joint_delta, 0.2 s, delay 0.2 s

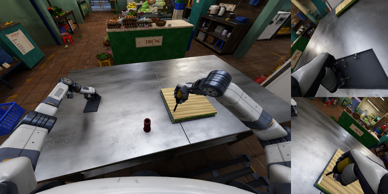R joints 43 51 -35 130 51 -88 42, 484 -187 190, 1 5 -100, 97 26 3, 27, tips 16 24 124, 24 65 125, 6 67 125, -10 43 56, -22 42 51. L joints 54 39 -36 36 89 -77 -84, 639 413 -1, 0 -1 -100, -45 90 -1, 3, tips 17 -34 107, 18 -60 108, 6 -43 74, -10 -40 66, -22 -39 60. Torso joints 647. Base. Head 0 48. Camera 129 0 597, 67 0 -74, 0 -100 0

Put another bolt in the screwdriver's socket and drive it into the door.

R502499500500501497500485t502529490i497487496m500486494r500500500l501499501 L496500499503497505500498t501497498i501504498m500500497r500500497l501500497 B500500500
